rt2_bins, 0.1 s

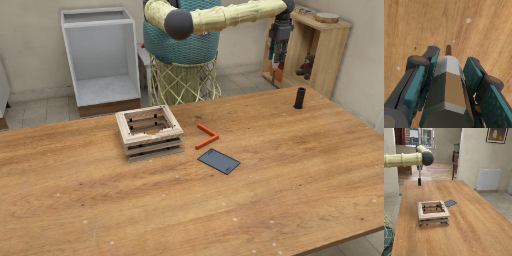R 612 151 291, 1 1 -100, 99 -14 1, 32. Base. Camera 1705 -862 816, -74 39 -54, 46 89 1

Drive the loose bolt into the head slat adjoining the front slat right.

0 125 111 128 128 128 123 255 128 128 128
